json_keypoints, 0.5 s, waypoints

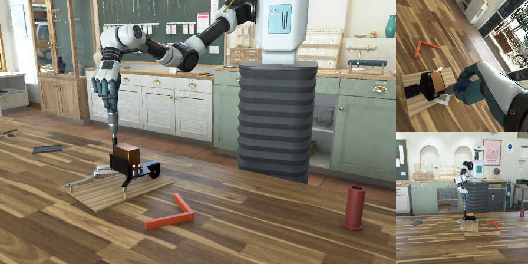R 599 -454 263, 0 -2 -100, 97 26 0, 23, tips 16 26 125, 24 64 125, 7 66 125, -10 43 55, -22 42 50. Base. Camera 1545 139 474, -92 -30 -27, -31 95 0
{"arm": {"points": [598.6, -451.5, 382.9, 578.0, -459.3, 263.0, 619.8, -448.2, 262.9], "thumb": [16.1, 26.5, 124.5], "index": [23.9, 63.5, 124.7], "middle": [6.6, 65.8, 125.1], "ring": [-9.9, 42.8, 55.4], "little": [-21.8, 42.1, 50.3]}, "base": [0.0, 0.0, 0.000]}

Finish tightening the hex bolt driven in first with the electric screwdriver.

{"arm": {"points": [598.6, -451.7, 432.9, 585.4, -457.3, 313.0, 612.4, -450.2, 312.9], "thumb": [18.2, 57.4, 113.5], "index": [21.0, 48.9, 119.5], "middle": [5.8, 48.7, 117.4], "ring": [-10.0, 42.3, 55.8], "little": [-21.4, 42.1, 50.4]}, "base": [0.0, -0.1, -0.001]}
